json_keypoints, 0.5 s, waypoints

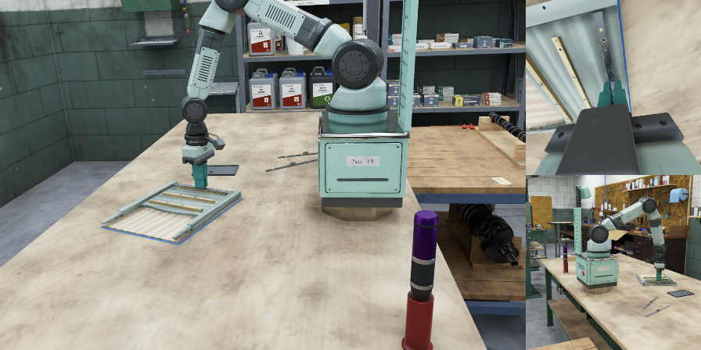R 448 -73 802, 0 -1 -100, -35 -94 1, 7. Camera 81 1213 1284, 13 -93 -33, -99 -12 -5
{"arm": {"points": [448.3, -72.0, 922.4, 452.9, -60.4, 802.3, 443.6, -85.5, 802.5]}}

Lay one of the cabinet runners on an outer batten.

{"arm": {"points": [447.8, -75.1, 920.4, 452.8, -63.9, 800.4, 443.9, -86.9, 800.4]}}
